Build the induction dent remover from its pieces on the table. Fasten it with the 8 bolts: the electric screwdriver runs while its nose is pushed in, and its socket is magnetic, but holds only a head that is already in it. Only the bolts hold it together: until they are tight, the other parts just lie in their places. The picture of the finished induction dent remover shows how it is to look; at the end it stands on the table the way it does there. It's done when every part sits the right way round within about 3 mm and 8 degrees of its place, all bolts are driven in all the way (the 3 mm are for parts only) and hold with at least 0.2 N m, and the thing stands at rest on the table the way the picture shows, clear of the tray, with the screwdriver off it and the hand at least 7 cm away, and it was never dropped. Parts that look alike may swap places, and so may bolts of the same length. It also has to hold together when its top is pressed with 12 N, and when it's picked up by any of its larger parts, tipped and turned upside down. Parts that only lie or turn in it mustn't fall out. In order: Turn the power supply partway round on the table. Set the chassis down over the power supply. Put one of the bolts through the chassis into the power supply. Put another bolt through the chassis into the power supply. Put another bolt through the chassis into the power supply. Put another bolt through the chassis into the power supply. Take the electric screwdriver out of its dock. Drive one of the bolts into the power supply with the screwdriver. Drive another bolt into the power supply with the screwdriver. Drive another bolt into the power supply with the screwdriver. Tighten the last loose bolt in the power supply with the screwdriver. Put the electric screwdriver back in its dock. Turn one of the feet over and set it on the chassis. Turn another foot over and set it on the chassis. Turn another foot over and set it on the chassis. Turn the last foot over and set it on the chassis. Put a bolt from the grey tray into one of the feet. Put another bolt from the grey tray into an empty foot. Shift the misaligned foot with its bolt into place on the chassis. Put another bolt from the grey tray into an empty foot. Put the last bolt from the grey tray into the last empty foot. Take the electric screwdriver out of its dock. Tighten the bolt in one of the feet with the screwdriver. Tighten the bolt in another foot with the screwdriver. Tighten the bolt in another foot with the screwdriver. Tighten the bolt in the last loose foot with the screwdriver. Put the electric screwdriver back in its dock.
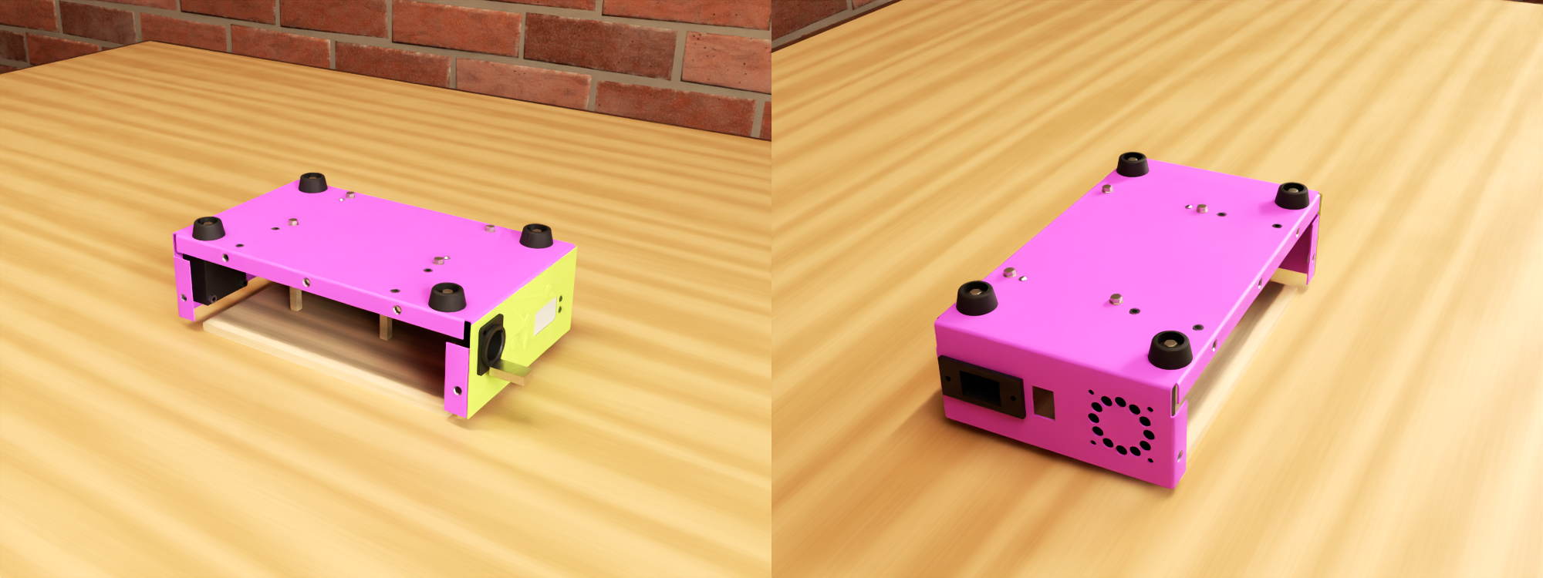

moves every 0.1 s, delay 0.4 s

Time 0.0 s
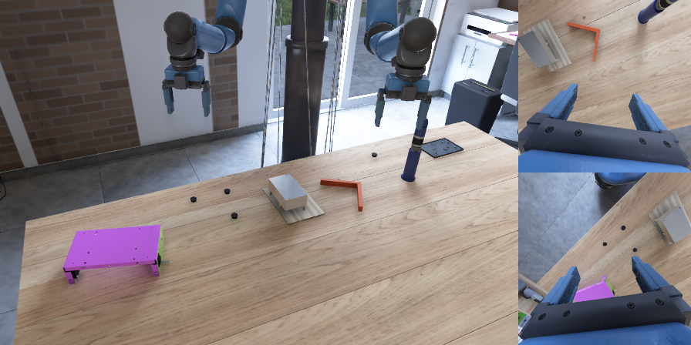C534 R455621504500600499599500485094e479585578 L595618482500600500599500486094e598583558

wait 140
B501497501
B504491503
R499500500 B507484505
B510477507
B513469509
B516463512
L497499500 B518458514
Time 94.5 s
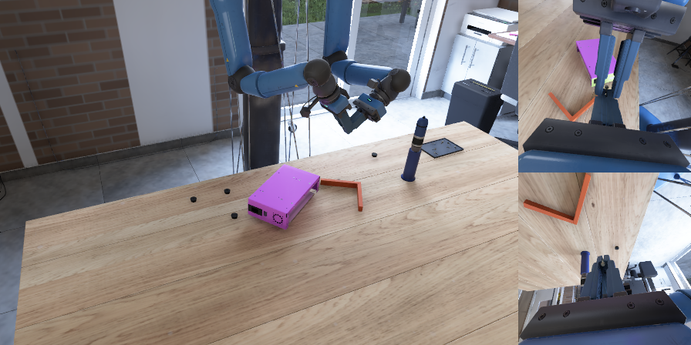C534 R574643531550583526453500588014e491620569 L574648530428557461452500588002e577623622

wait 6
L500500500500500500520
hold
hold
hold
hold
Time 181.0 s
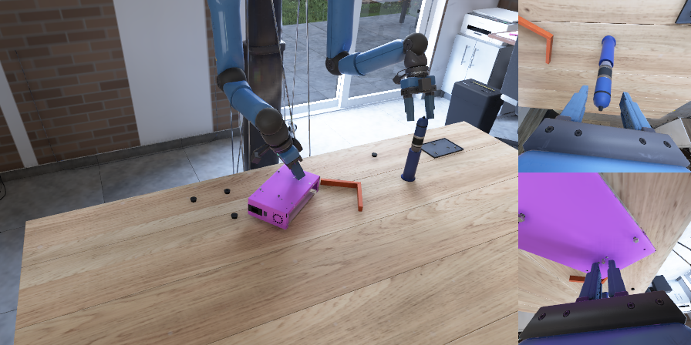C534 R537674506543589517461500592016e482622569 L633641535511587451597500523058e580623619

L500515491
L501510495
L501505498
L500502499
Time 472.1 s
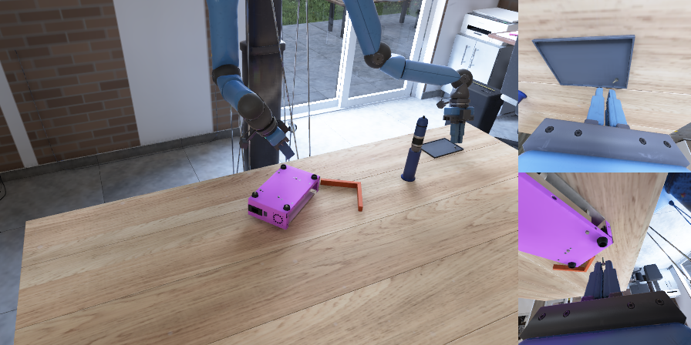C534 R528666521553582522461501592006e476623585 L692685577503591458599503514009e616613616

R500500500
hold
L500500500
hold
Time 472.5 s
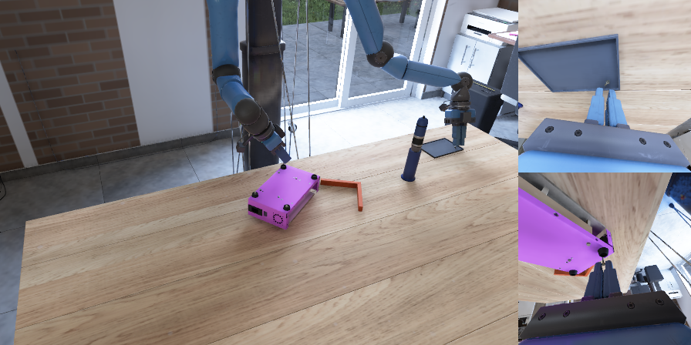C534 R527669521552583521461501592006e476623585 L693688577504590458599501511009e616613615

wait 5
R500501500
R500504500
R500507501
R499507501
R499505500
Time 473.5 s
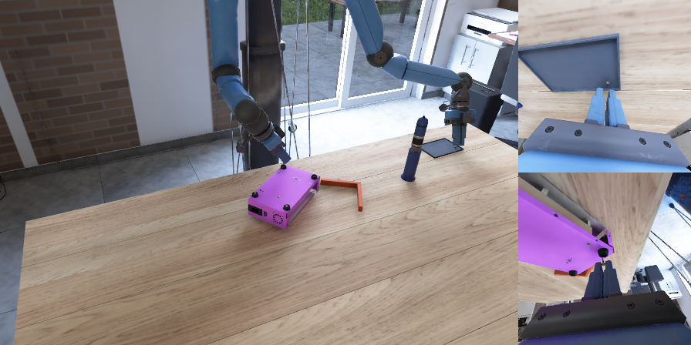C534 R527669521552583521461501592006e476623585 L693688577504590458599501511009e616613615

R500503500
hold
hold
hold
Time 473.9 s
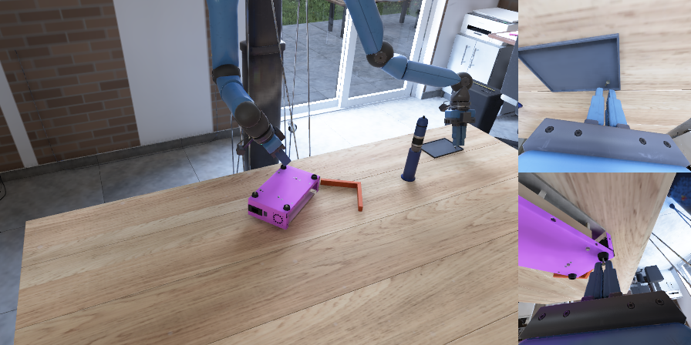C534 R527671521553582522461501592006e476623585 L693688577504590458599501511009e616613615

hold
hold
R500502500
R500501500
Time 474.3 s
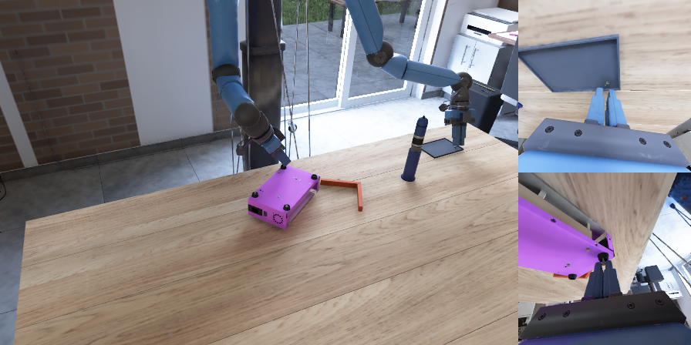C534 R527671521553582521461501592006e476623585 L693688577504590458599501511009e616613615

R500500500
R500499501
R499499501
R499500501
R500502500
R501504500
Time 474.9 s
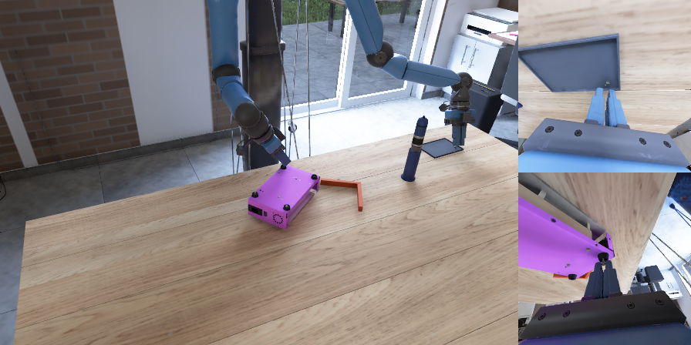C534 R527671521552583521461501592006e476623585 L693688577504590458599501511009e616613615

R501505500
hold
hold
hold
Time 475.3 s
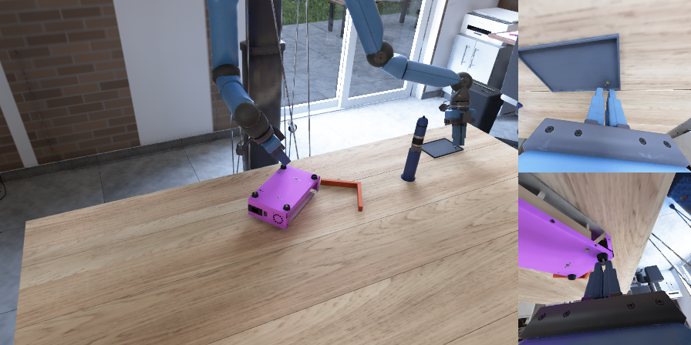C534 R527672521552583521461501592006e476623585 L693687577504590458599501511009e616613615

hold
hold
hold
hold
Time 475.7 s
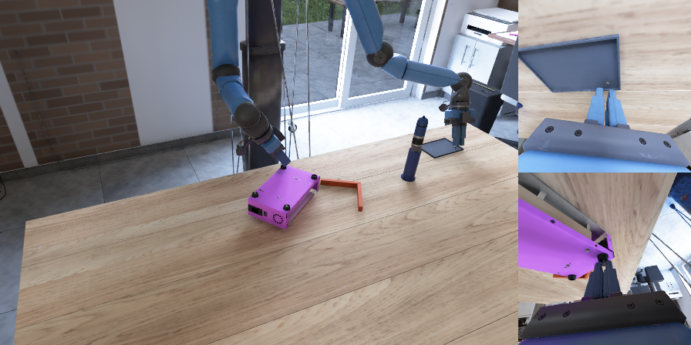C534 R527672521552582521461501592006e476623585 L693688577504590458599501511009e616613615

hold
hold
hold
hold
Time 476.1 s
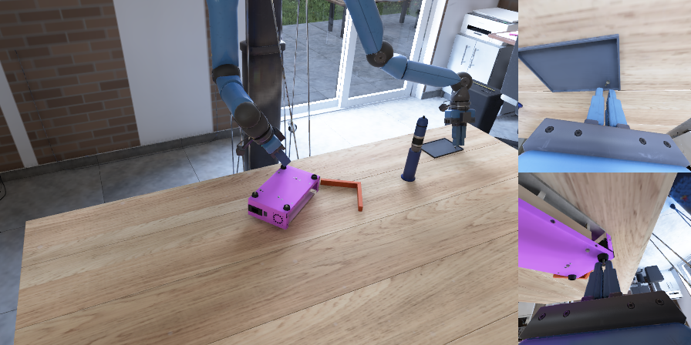C534 R527672521552582521461501592006e476623585 L693688577504590458599501511009e616613615

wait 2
R501503501
R501501501
R501500501
R501499501
R501499501
R501501501
R500503500
R500504499
R500505499
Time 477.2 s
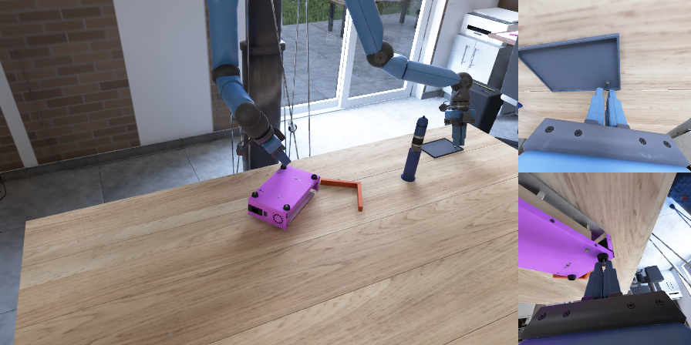C534 R527672521552583521461501592006e476623585 L693688577504590458599501511009e616613615

hold
hold
hold
hold
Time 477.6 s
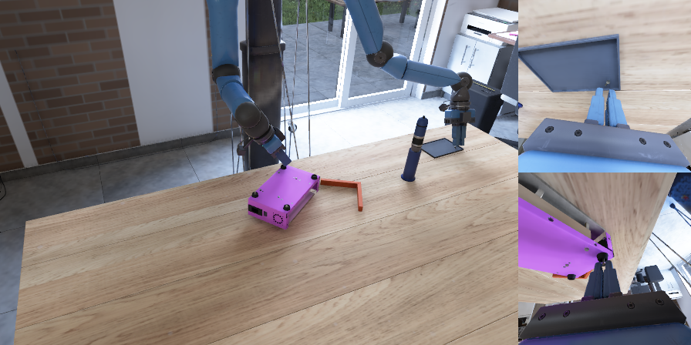C534 R528672521553582521461501592006e476623585 L693687577504590457599501511009e616613615

hold
R499505502
hold
hold
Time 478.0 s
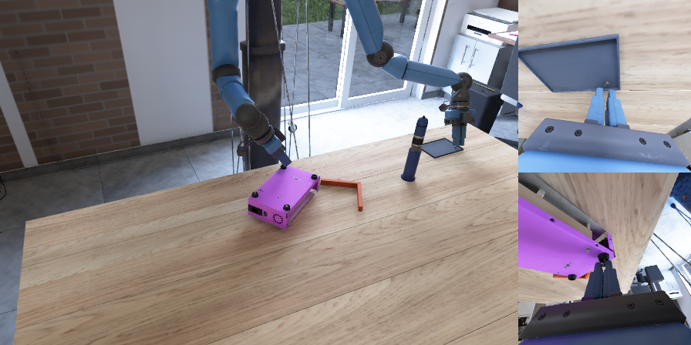C534 R528672521553582521461501592006e476623585 L693688577504590458599501511009e616613615

hold
hold
hold
hold
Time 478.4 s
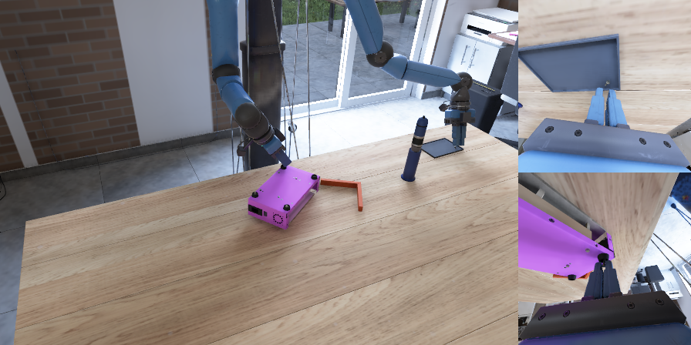C534 R528672521553582521461501592006e476623585 L693688577504590458599501511009e616613615

R499504501
R499502501
R499501501
R499499501
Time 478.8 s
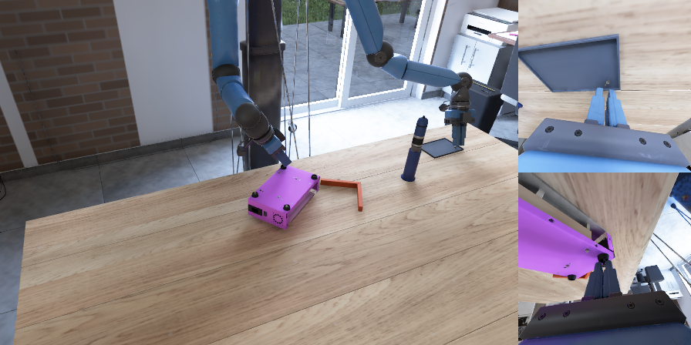C534 R528672521553582521461501592006e476623585 L693688577504590458599501511009e616613615

R500498501
R501500501
R501502501
R500503500
R500504500
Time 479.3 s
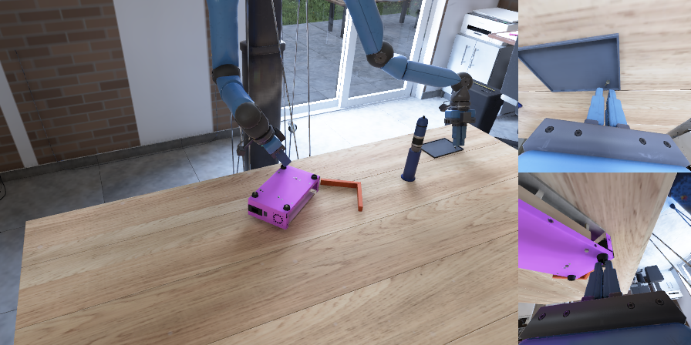C534 R528672521552583521461501592006e476623586 L693688577504590458599501511009e616613615

hold
hold
hold
hold
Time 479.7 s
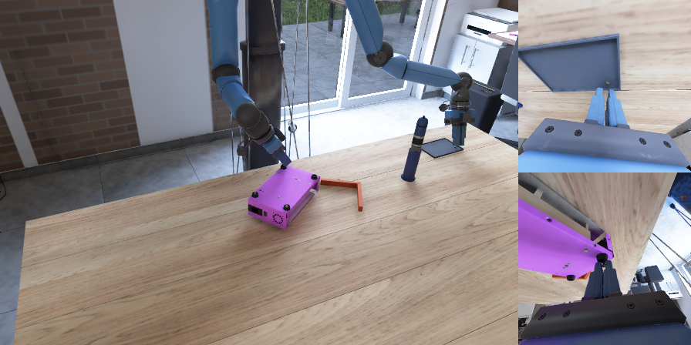C534 R528672522552582521461501592006e476623585 L693687577504590457599501511009e616613615

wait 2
R500502500
R500501500
R501500500
R501499499
R501500499
R501501500
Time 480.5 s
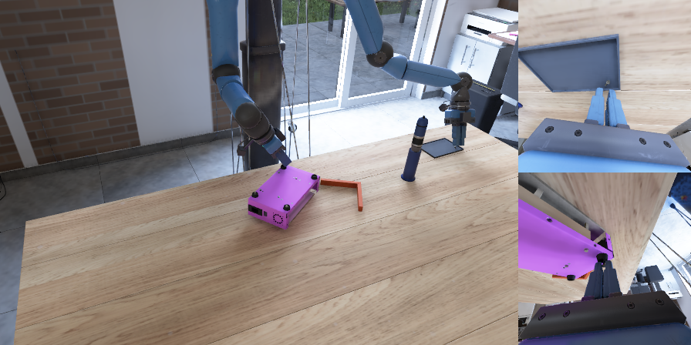C534 R528672522552582521461501592006e476623585 L693688577504590458599501511009e616613615

R500503500
R500505500
hold
hold
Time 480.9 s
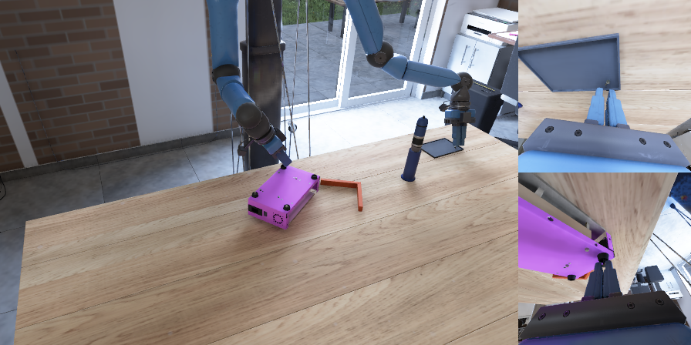C534 R528672521552583521461501592006e476623585 L693688577504590458599501511009e616613615

R500505500
hold
hold
hold
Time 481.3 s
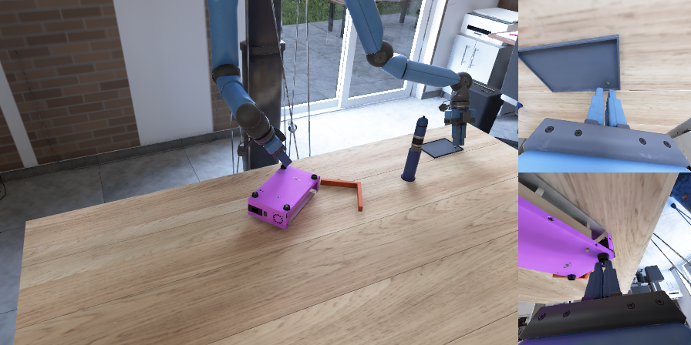C534 R528672521553582521461501592006e476623585 L693688577504590457599501511009e616613615

hold
hold
hold
hold
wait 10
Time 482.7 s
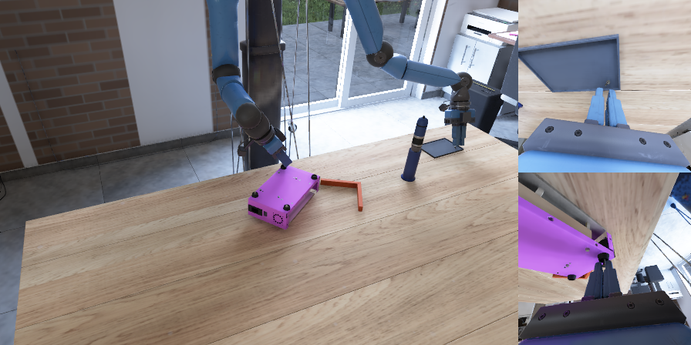C534 R528672521553582521461501592006e476623585 L693688577504590457599501511009e616613615

hold
hold
hold
hold
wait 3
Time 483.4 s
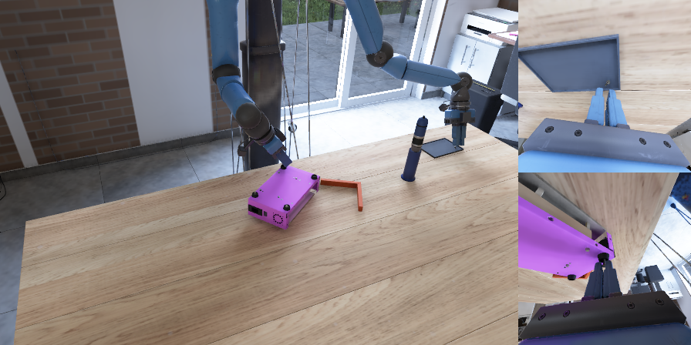C534 R528672521553582521461501592006e476623585 L693687577504590457599501511009e616613615

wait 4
R500504500
R500503500
R499500501
R500496501
R499492499500501500500
R497488496500504500500 L500499501
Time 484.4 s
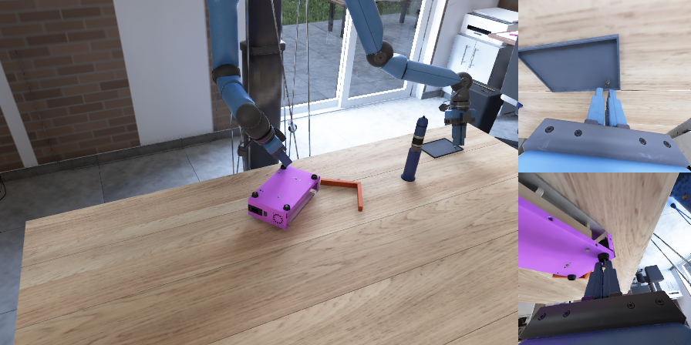C534 R528672521553582521461501592006e476623585 L693688577504590457599501511009e616613615

R493488491500509500500 L500498501
R488491484500516500500 L500497501
R483494476500521500500 L500496500
R480496472500524500500 L500496500
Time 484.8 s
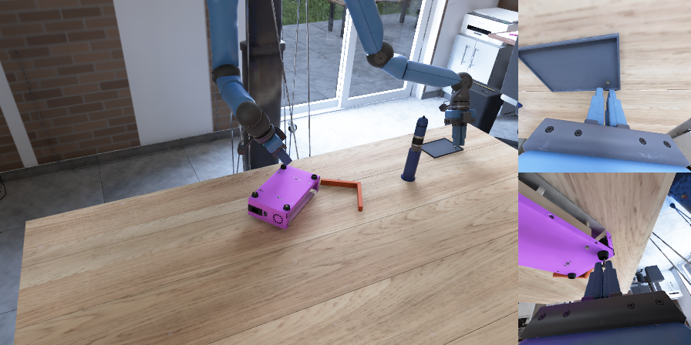C534 R528671521552583521462501592006e476623585 L694688576504590458599501511009e616613615

R480497473499524500500
R485499480499518500500 L500502500
R491500488500511500500 L500505500
R496500494500505501500 L500505500
